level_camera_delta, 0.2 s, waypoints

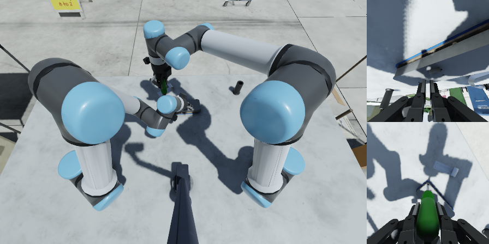R -105 640 558, 0 100 0, 61 0 80, 31. L 13 775 523, 30 78 54, -88 0 48, 7. Camera 845, 0 89 46, 100 0 0

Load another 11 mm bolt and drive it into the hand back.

R501503499500500501490 L500500500500500500501
